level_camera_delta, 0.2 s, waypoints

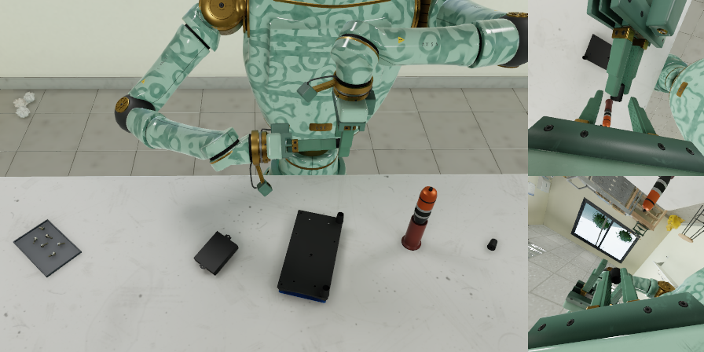R 134 671 728, 100 -8 0, 6 70 71, 17. L 159 663 729, -1 100 0, -2 0 100, 45. Base. Camera 1772, 1 72 69, 100 -1 0

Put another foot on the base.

R500500500500500500483 L508493499500500500500 B500500500
